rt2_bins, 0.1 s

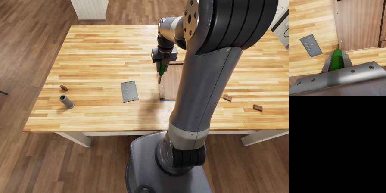R 456 -52 957, 0 0 -100, -6 -100 0, 30. Base. Camera 7 138 1480, 50 -11 -86, -22 -98 0

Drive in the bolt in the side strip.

0 128 123 127 128 128 128 255 128 128 128
